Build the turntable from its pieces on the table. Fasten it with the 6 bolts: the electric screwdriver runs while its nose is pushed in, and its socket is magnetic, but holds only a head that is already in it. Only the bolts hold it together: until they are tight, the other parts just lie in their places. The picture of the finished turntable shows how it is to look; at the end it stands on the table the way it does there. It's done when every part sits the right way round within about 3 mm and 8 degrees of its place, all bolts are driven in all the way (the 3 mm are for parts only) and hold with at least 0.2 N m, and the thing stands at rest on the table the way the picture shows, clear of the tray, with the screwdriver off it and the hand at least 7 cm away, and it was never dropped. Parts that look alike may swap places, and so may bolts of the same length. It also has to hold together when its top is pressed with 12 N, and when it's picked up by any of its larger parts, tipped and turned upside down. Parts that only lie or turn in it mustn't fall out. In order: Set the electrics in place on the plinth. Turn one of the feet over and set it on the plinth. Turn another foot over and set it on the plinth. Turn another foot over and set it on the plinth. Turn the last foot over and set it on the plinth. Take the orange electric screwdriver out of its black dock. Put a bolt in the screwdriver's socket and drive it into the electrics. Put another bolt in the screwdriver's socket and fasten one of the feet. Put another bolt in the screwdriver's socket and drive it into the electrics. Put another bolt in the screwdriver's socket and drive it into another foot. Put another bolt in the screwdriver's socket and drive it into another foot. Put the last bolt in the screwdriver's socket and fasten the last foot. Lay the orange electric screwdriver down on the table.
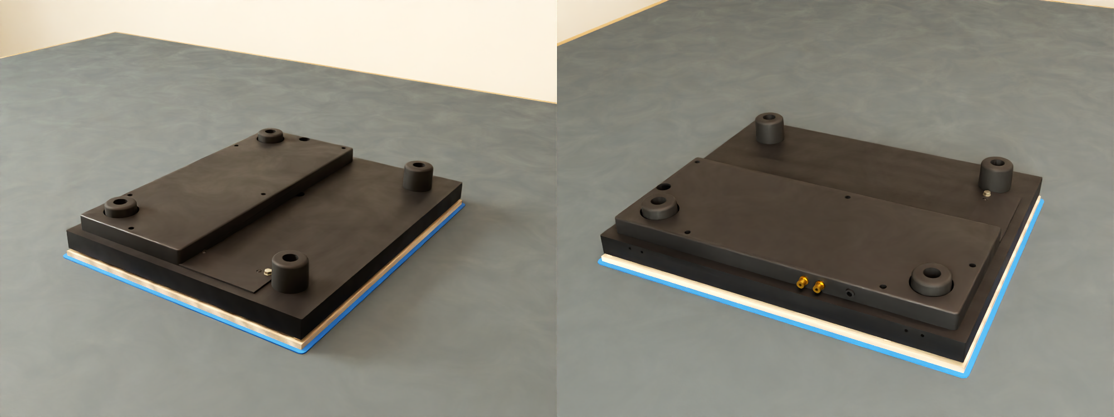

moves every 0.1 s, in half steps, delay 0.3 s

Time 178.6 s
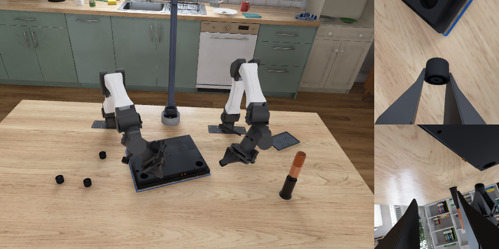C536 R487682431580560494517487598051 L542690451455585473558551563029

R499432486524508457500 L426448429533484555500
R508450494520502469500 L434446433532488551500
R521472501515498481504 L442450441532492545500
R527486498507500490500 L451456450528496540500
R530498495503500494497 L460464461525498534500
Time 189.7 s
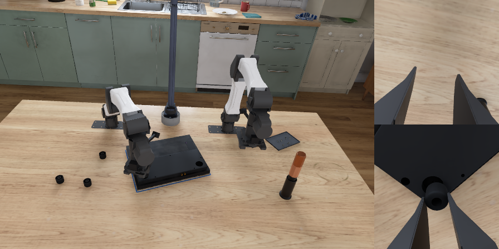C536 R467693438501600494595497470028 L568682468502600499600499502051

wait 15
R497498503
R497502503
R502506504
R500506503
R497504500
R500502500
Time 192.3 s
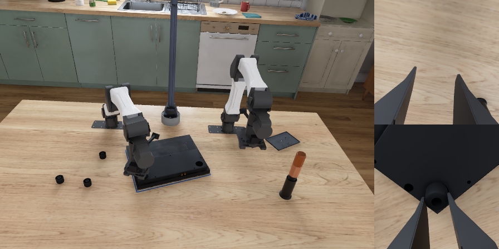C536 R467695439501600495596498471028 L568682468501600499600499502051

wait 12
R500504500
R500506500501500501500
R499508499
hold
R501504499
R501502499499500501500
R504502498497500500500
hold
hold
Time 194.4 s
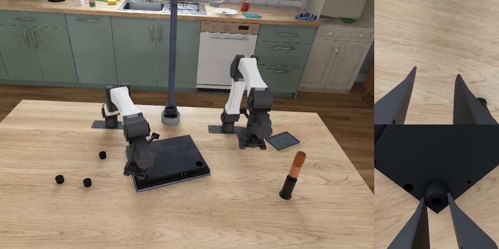C536 R466696439500600496596498470028 L568682468501600499600499502051

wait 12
R500504497
R500506497
R501506499
R500508497501500501500
hold
R501506499500500500500
R501504499497500500500
hold
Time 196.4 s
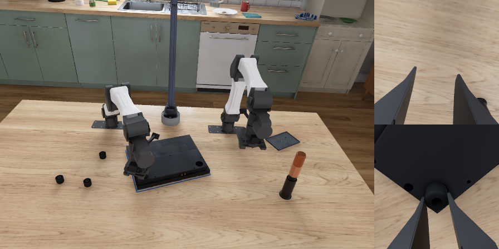C536 R466696439500600495595498470028 L568682468501600499600499502051

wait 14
R499506499
R496506499501500501500
R497508500
R499508499
R500506497
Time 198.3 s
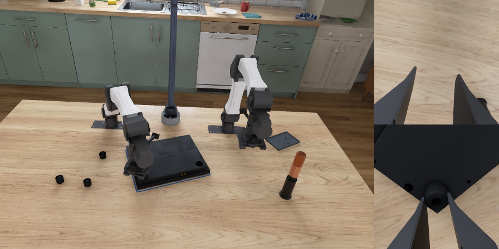C536 R466696439501600495595498470028 L568682468501600499600499502051

R500504497500500500500
hold
R501504499
R500502500
hold
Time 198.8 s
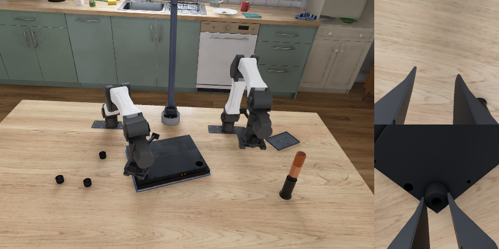C536 R466696438501600495595498470028 L568682468501600499600499502051

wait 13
R499504499
R500506500
R501508501
R497510500
R499510499
R501508499497500500500
R500504497
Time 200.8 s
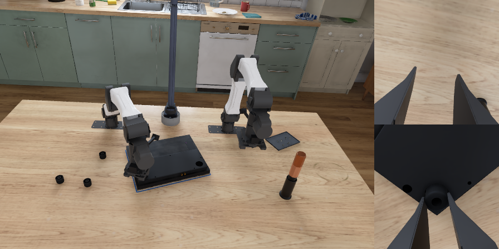C536 R467697439500600495596498470028 L568682468501600499600499502051

hold
hold
R500498500
hold
hold
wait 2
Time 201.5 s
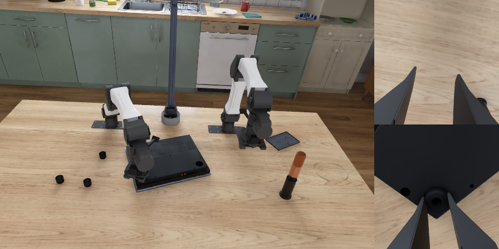C536 R466699439500600495596498470028 L568682468501600499600499502051

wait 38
R501498499500500500515
R500496500500500500512
hold
R503490500
R500478500501500501504
R483468504497502503500
R461466510493506505500
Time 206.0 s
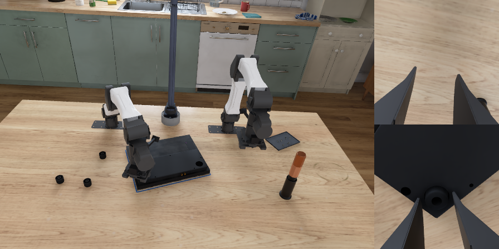C536 R466699439500600495596498470040 L568682468501600499600499502051

R437472524489510506500
R421480536486512509503
R413488545483512509500
R413492550479512508500
R412498557479512508500
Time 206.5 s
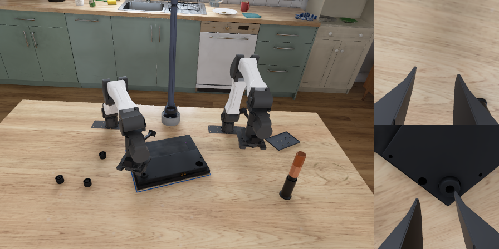C536 R459692441497600491594500467044 L568682468501600499600499502051

R413504562479512508504
R412510563478512509500
R413512564476512508500
R419512561476512508500
R426514557478512507500
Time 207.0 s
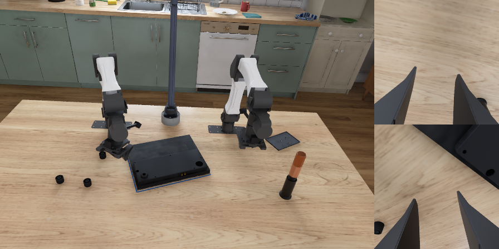C536 R437690453488596475590500457051 L568682468501600499600499502051

R438516549480510506500
R452516540483508506500
R469518528487506505500
R478520518492504503500
R488522508
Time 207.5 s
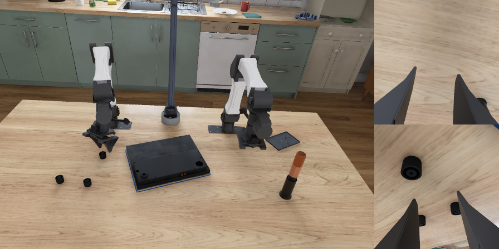C536 R418693468478589459586497448051 L568682468501600499600499502051

R494520503
R499518501
R497514500501500501500
R497510500
hold
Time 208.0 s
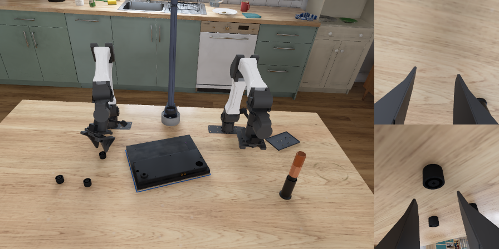C536 R413698472475586455584496446051 L568682468501600499600499502051

R497502500
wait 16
R497504500
R497512500
R497520500500500500500
R499522501
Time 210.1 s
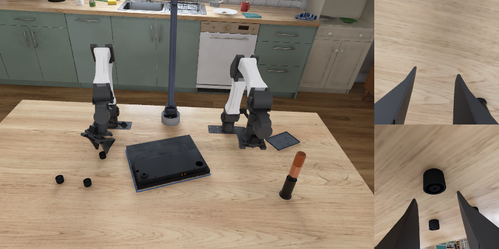C536 R413700472475586455584496446051 L568682468501600499600499502051

R499518501
R499514501
R500512500
R497512500
hold
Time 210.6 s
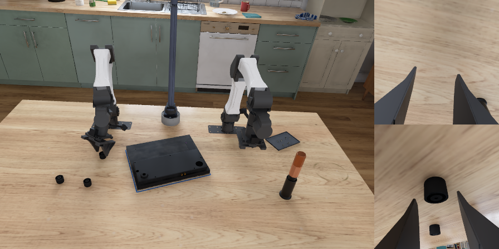C536 R413703472475586455584496446051 L568682468501600499600499502051

R500506500
R500504500500500500474
hold
hold
R501502501500500500494
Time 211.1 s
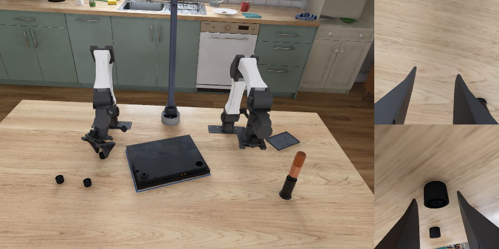C536 R413705472475586455584496446051 L568682468501600499600499502051

hold
hold
hold
R499502501
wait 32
R499494501 L494500497499498501500
R499474501 L474504490498496509500
R504458496501502496500 L451508479498492517504
R518454484501506484500 L427512468495488526500
R533462470505510472500 L409512457493484531500
R545472460510514460500 L400510452492480536500
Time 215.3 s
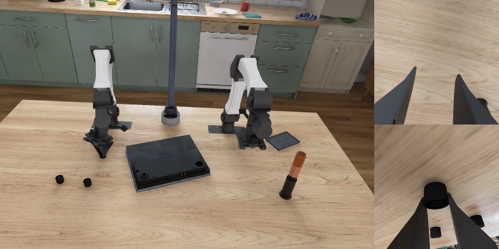C536 R413704473475586456584497446028 L566682467499600498600501504051

R555478450515518451500 L395506446493480537500
R560480444518522443500 L395500446494480538500
R564478437520524437500 L392496446497482541500
R561472434523526437500 L390492451499484543500
R560468435524524438500 L390490451500484544500
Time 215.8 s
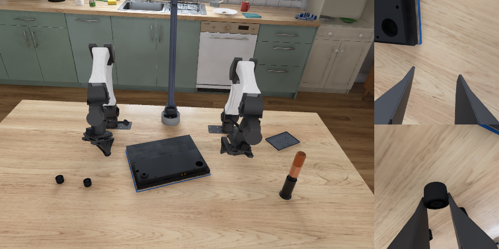C536 R422695465495592462576479438028 L544685457474596491595528517055

R557464435524522438500 L393484451502486545500
R553464434524522438500 L396482448502488545500
R551460427526522437500 L397478443502488545500
R547458426527520438500 L401476442503488544504
R540454428526516440500 L405472437505488542500
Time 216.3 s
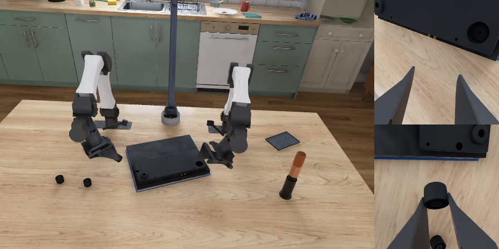C536 R437688449539589476544459420028 L518682444442580483575560529055

R531456431526514442500 L405468437505490542497
R523460437526512448500 L407462439505492542500
R518464446524508454500 L407458444506496544500
R515468454520506461500 L409456451509498544500
R517474464516504468500 L415462465510502539500
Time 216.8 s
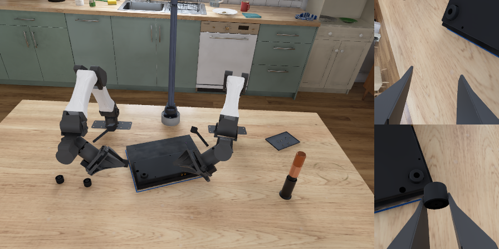C536 R448678431577562484509465407028 L494676429419554477544582537056

R517480475513502477500 L427474482507504528500
R521486486508500486500 L440488491504502517500
R521490495 L453498498
R520492499 L463504499
R516496501 L473506500
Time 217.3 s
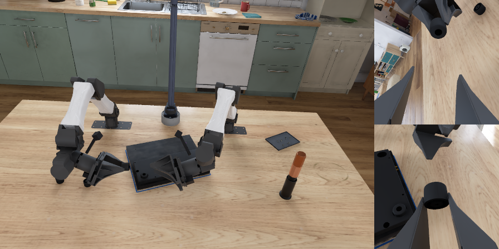C536 R453670421592538488496479402028 L473666418406526477514589543056

R511494502 L479506499
L483506501
R504492501497500500500 L487504499
R501494501
R501494501
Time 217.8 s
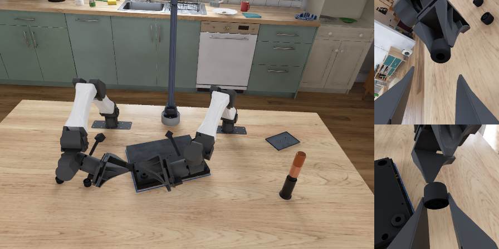C536 R457670420593536489496482402028 L465666418405523478512589544056

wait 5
L496502499
L487504502501502501500
L479506505500504503500
L473506505500504503500
L475504504500502503500
L480504501
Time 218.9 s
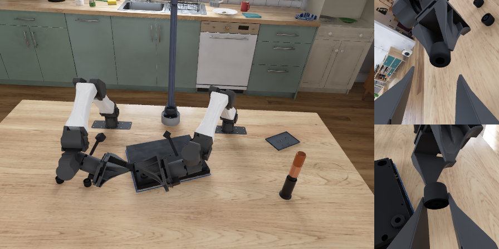C536 R457669420593536489495481402028 L463666418405523478511589544056

L484504499
L487502499
L489502500
hold
L496504499
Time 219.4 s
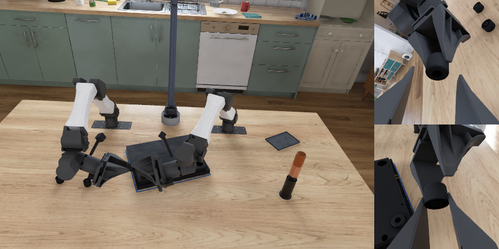C536 R457669420593536489495481402028 L458667419404521480511589544056

hold
hold
hold
L496504499
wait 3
L497506500500500500485
hold
hold
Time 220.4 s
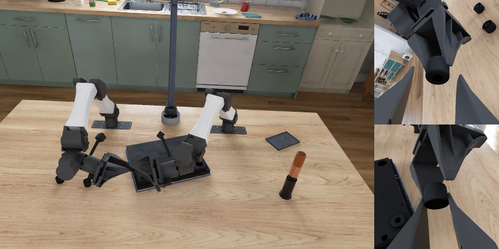C536 R457669420593536489495481402028 L456667419404521480511590543056

L497508500501500499485
L497508500
L497508497500500500495
hold
hold
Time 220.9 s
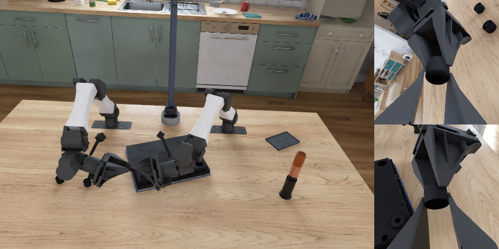C536 R457669420593535489495481402028 L456667419404521480511590543028

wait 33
R503494503499500501522 L497506500
hold
R496498502500500500500 L501506499
R477504501 L513500501497502497500
R465510500500500503500 L517496511494504495500
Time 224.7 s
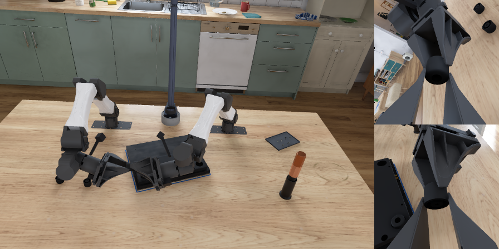C536 R457669420593536489495481402030 L456667419404521480511590543028

R456516500496502513500 L500496527487510488500
R456526506493504529500 L478496545477516481500
R462540511491502546500 L466498558468522473500
R465546517488500557500 L460500572463526469500
R461548521487498564500 L457502588460532463500
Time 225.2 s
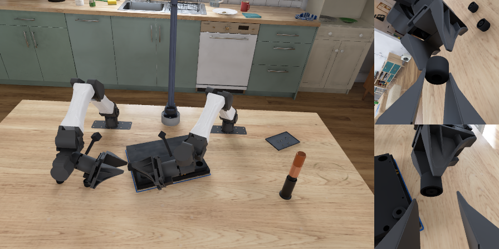C536 R451670420591539488495480402050 L457668422405524483516591539028

R451548523486498569500 L460508596459536459500
R444546522486496571500 L468516596460538455500
R440544521487494573504 L481524591460538452500
R436538520487492573500 L489526585460540455500
R433534517489492571500 L495532579461542456500
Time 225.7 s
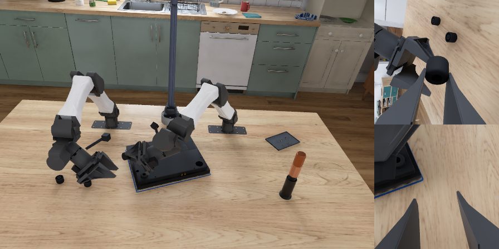C536 R441682424563575482508471405050 L448671440413548494548587504028

R431528516490492570500 L497542574464542456500
R431524516493492570500 L497546571464544456500
R438518514495492564500 L501544569466544455500
R447510511497494554503 L505536565467542456500
R452506510498494547500 L508530559469540460500
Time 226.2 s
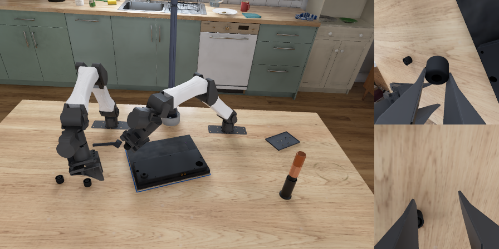C536 R425692428509596475531474409054 L445678461437578499571557457028

R459502509497494541494 L509528552472538463500
R470504505497496533500 L509526544476534467500
R480510504498498523500 L508524535481528474500
R489516503500498511500 L507520522488518483500
R496520502 L503520511493508493500
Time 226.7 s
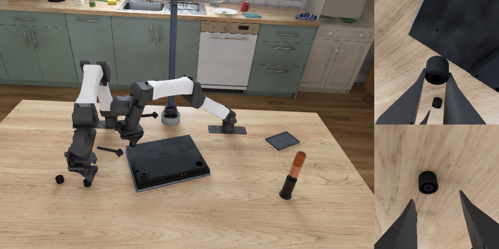C536 R411696431466590472545490411056 L446687477468594492562515423028

R501518501 L500518506
R501516501 L501514501
L499508499
R501508501 L500502497
hold
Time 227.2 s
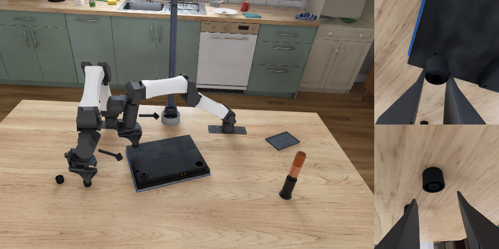C536 R409699432458586471547493412051 L448693482479597487552499414028

hold
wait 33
L499494499
L497498503500500503500
L496500504
L496504502500500503500
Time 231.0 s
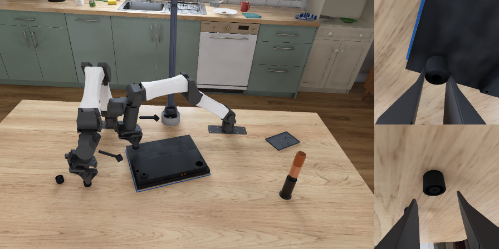C536 R409700432458586471547493412051 L448695482479597487552500414028

L494506503502500504500
L495506506
L496504507
L497500500
L497500503
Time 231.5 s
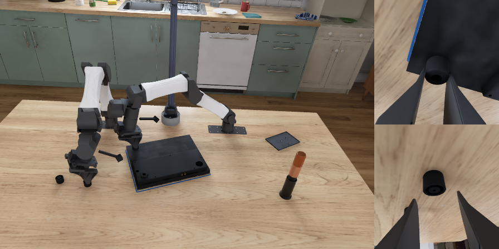C536 R409700432458586471547493412051 L447697482477597488552501414028

L496498504
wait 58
R499508501
R496516502503500500500
R496522502
R496522502
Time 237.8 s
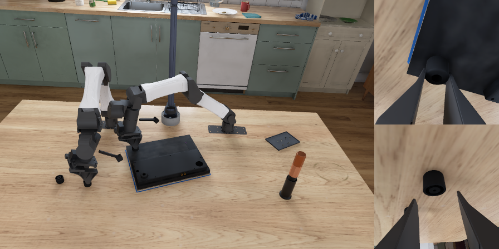C536 R409700432458586471547494412051 L447698482477596488552501414028

R496518502
R497514500
R500514500
R500514503
hold
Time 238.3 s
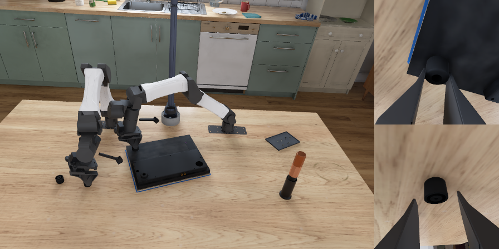C536 R408704432458586472546494412051 L447698482477596488552501414028

R499508501
R500506500500500500474
hold
hold
hold
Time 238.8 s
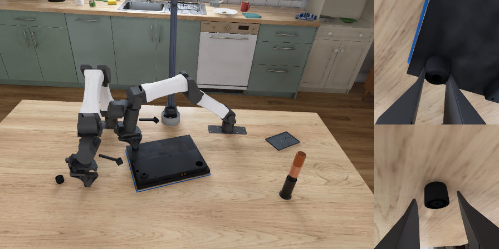C536 R408705432458586472546494412051 L447698482477596488552501414028

R497504503503500500495
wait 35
L497496503500500503514
L496496502500500503512
L496490502
L496480504501500499500
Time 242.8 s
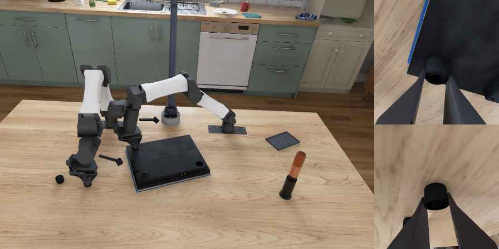C536 R408706432458586472546494412028 L447698482477596488552501414028

R499492501 L500466489502500504505
R499470501500500500500 L506456462506498517500
R507456498498500493500 L513452439508496529500
R521454495496502480500 L522452414509494541500
R542464490497502465500 L529448407508494548504
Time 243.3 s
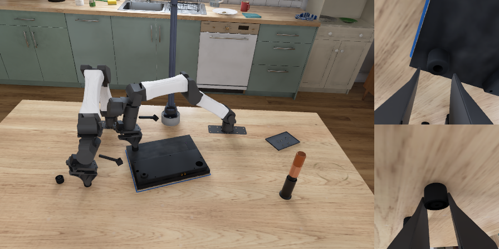C536 R408705432458586472546494412028 L446694481475596487552502415045

R562476489501504452500 L533446405505494551500
R576480488503504440500 L539444411504496555500
R586476487503504432500 L545448416504496555500
R589470487504504428500 L553450421502498557504
R589464487507504428500 L559450424499498557500
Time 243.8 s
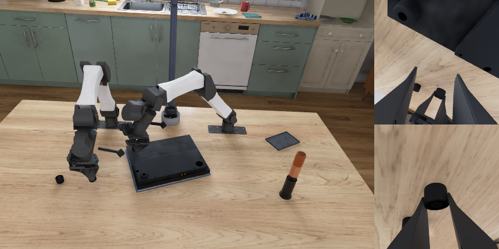C536 R415697431477593473543485411028 L452683462445583492551526418049

R587460485510504427500 L565452424498498555503
R583454484510502427500 L562458421497498554500
R581448483510500427500 L562464424495500550500
R579444483511498429500 L562466430493504546500
R570442483512498434500 L553472440492506536500
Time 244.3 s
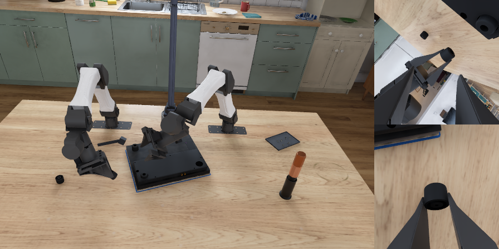C536 R437690428534591477525468409028 L465672441413548490535548420056

R556446484513496441500 L529488459494504524500
R548450487512494449500 L505500474498502514500
R536456490511494456500 L481508491500502506500
R531464496510494463500 L473510497
R530474497506494473500 L474508498500502500500
